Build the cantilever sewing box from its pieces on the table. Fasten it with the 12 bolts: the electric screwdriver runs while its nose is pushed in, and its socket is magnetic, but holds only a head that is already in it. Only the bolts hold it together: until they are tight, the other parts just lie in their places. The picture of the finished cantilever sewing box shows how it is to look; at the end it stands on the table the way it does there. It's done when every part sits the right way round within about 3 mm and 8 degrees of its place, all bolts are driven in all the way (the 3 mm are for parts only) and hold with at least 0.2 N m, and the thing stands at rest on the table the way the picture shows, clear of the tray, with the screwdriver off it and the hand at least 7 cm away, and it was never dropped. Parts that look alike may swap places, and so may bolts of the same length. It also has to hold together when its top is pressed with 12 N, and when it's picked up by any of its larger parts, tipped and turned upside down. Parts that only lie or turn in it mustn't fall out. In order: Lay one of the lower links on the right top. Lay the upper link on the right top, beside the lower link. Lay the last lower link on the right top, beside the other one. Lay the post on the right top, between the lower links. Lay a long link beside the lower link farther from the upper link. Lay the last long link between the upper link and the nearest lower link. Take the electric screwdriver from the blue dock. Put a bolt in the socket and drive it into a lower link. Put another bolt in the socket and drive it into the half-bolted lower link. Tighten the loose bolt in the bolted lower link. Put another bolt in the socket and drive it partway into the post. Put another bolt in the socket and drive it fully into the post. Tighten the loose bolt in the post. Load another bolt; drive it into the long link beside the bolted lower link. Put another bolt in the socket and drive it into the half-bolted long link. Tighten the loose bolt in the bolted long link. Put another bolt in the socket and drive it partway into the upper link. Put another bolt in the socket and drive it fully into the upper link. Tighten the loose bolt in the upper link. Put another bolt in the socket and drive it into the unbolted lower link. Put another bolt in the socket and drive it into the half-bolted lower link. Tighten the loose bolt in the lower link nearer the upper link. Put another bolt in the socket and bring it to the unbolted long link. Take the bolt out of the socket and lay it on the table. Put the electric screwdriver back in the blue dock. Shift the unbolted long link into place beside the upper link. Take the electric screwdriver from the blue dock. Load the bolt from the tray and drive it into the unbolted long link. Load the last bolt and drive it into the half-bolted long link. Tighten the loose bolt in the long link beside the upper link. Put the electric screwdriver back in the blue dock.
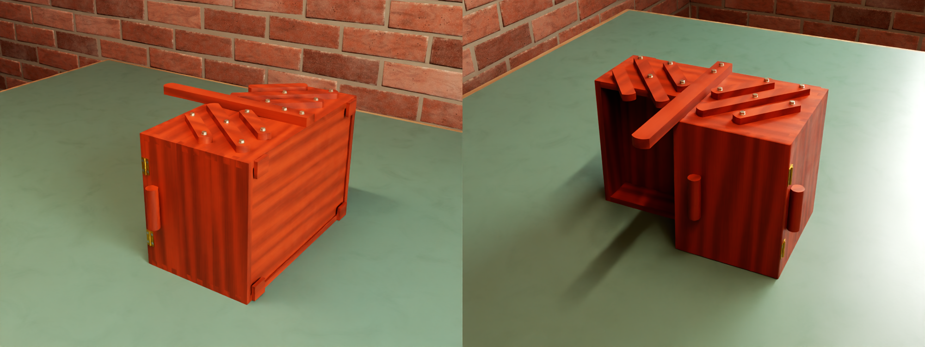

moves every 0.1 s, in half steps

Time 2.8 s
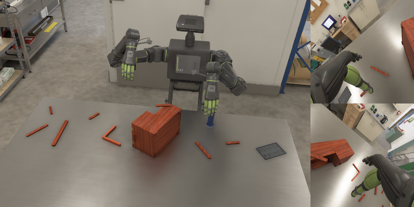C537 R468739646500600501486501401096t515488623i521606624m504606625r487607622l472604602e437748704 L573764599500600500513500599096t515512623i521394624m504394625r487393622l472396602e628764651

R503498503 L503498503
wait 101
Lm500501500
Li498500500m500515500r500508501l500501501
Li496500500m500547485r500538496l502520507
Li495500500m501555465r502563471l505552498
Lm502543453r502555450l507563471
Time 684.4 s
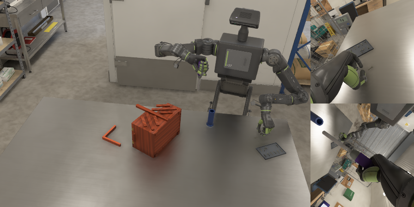C537 R572731635535523409590517539000t536563603i519535571m506534570r491531565l479538555e512744731 L666828616475596487465503594001t518464606i518441608m506457574r490460566l479461559e741798674

L503500503505458506500
L503500503505472503500
L501500502503486500500
L501500502
hold
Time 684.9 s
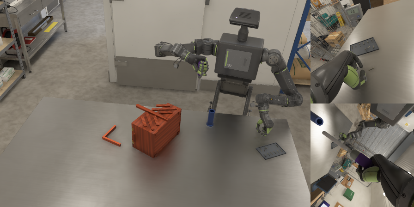C537 R572731635535523409590517539000t536563603i519535571m505534570r491531565l479538555e512744731 L666829616475596485449500586001t518464606i518441608m506457574r490460566l479461559e733804675

hold
hold
Rm500509489
hold
hold
Ri502509486
Rm501509488
hold
hold
hold
hold
hold
hold
hold
Rm500509488
hold
hold
hold
Rm499509489
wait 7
Rm500509488
hold
hold
hold
L498500501
L497502500
L496502498
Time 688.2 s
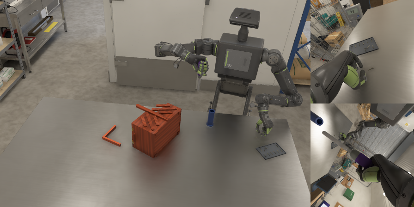C537 R572731635535523409590517539000t536563603i520535571m505534570r491531565l479538555e512744731 L665829616475596485449500586001t518464606i518441608m506457574r490460566l479461559e733804675

Rm501509488 L493502498497498500500
L493504498
L493504498
Ri501509486 L495504497499500498500
L495504497
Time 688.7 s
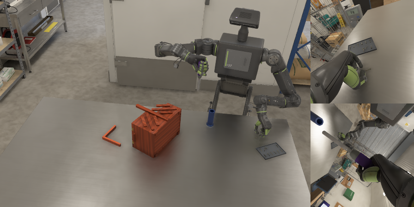C537 R572731635535523409591517539000t536563603i520535571m506534570r491531565l479538555e512744731 L663831614476596484449502586001t518464606i518441608m506457574r490460566l479461559e730805674

L493502498497498500500
Rm500509489 L493502498497498500500
L493504498
L495506497499500498500
L495506497
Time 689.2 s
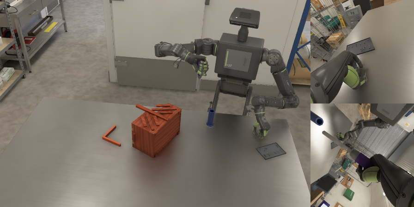C537 R572731635535523409591517539000t536563603i519535571m506534570r491531565l479538555e512744731 L661832613477596482448503585001t518464606i518441608m506457574r490460566l479461559e728807674

L496506498497498500500
L500506500
L501506502500500500500
Rm499509488 L501504502
L501504502
